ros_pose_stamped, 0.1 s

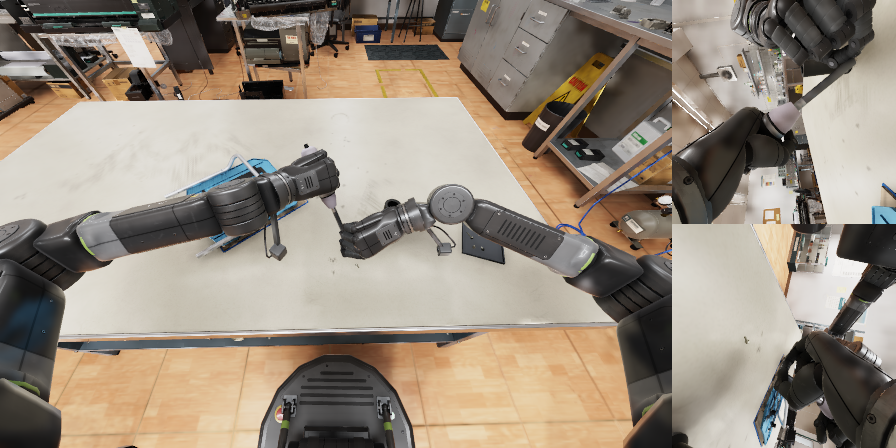R 430 -15 822, 49 63 -60, -79 61 0, 0, tips 21 43 106, 19 51 108, 7 45 63, -10 43 56, -22 42 51. L 542 31 913, 87 -6 -49, -6 97 -22, 0, tips 35 -62 104, 20 -35 71, 5 -34 71, -9 -29 68, -21 -28 66. Base. Camera 157 1 1252, 59 1 -81, 1 -100 0
right_pose: {position: {x: 0.4297, y: -0.0147, z: 0.8223}, orientation: {x: -0.392, y: 0.803, z: 0.198, w: 0.402}}
right_gripper: {position: 0.0000}
right_thumb: {thumb_x: 0.0206, thumb_y: 0.0433, thumb_z: 0.1063}
right_index: {index_x: 0.0192, index_y: 0.0510, index_z: 0.1081}
right_middle: {middle_x: 0.0068, middle_y: 0.0453, middle_z: 0.0631}
right_ring: {ring_x: -0.0099, ring_y: 0.0428, ring_z: 0.0564}
right_little: {little_x: -0.0220, little_y: 0.0420, little_z: 0.0511}
left_pose: {position: {x: 0.5416, y: 0.0315, z: 0.9127}, orientation: {x: -0.083, y: 0.858, z: -0.083, w: 0.501}}
left_gripper: {position: 0.0000}
left_thumb: {thumb_x: 0.0355, thumb_y: -0.0617, thumb_z: 0.1039}
left_index: {index_x: 0.0196, index_y: -0.0351, index_z: 0.0714}
left_middle: {middle_x: 0.0054, middle_y: -0.0339, middle_z: 0.0712}
left_ring: {ring_x: -0.0089, ring_y: -0.0295, ring_z: 0.0678}
left_little: {little_x: -0.0215, little_y: -0.0281, little_z: 0.0661}
base: {forward: 0.0000, left: 0.0000, turn_left: 0.000}

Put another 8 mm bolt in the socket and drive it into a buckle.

right_pose: {position: {x: 0.4315, y: -0.0137, z: 0.8251}, orientation: {x: -0.392, y: 0.803, z: 0.197, w: 0.403}}
right_thumb: {thumb_x: 0.0196, thumb_y: 0.0558, thumb_z: 0.0973}
right_index: {index_x: 0.0222, index_y: 0.0380, index_z: 0.0986}
right_middle: {middle_x: 0.0067, middle_y: 0.0449, middle_z: 0.0635}
right_ring: {ring_x: -0.0100, ring_y: 0.0430, ring_z: 0.0570}
right_little: {little_x: -0.0210, little_y: 0.0410, little_z: 0.0521}
left_pose: {position: {x: 0.5397, y: 0.0299, z: 0.9126}, orientation: {x: -0.084, y: 0.857, z: -0.082, w: 0.502}}
left_thumb: {thumb_x: 0.0342, thumb_y: -0.0649, thumb_z: 0.1016}
left_index: {index_x: 0.0214, index_y: -0.0461, index_z: 0.0554}
left_middle: {middle_x: 0.0052, middle_y: -0.0449, middle_z: 0.0552}
left_ring: {ring_x: -0.0107, ring_y: -0.0415, ring_z: 0.0488}
left_little: {little_x: -0.0230, little_y: -0.0403, little_z: 0.0472}
base: {forward: -0.0001, left: 0.0001, turn_left: 0.000}
